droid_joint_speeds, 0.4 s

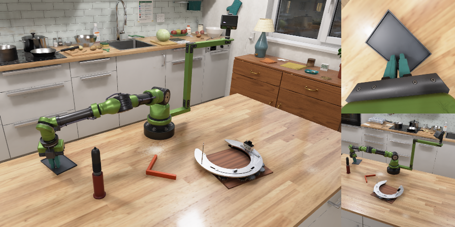R joints 62 76 -63 52 21 97 -109, 5 -558 20, -19 9 -98, 44 90 0, 12. Camera 1101 -796 747, -71 56 -42, 61 79 3

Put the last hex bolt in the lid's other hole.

[0.00, 0.01, 0.01, -0.01, 0.01, -0.01, 0.01, 1.00]
